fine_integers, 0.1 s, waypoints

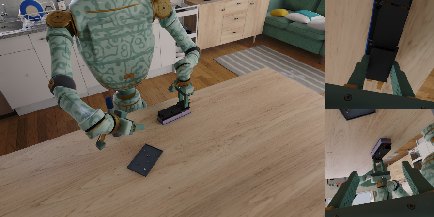R 521 -112 965, -43 64 -64, -83 -56 0, 75. L 347 218 823, 0 1 -100, -100 -8 0, 37. Base. Camera 1122 -249 1517, -71 32 -63, 44 90 -5
52076,-11195,96523,-22389,11825,10532,7492,34673,21840,82288,-23030,21320,89,3675,0,0,0

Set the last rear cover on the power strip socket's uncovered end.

52078,-11198,96524,-22379,11908,10430,7492,34686,21782,82086,-23036,21449,-88,25,1,20,-1
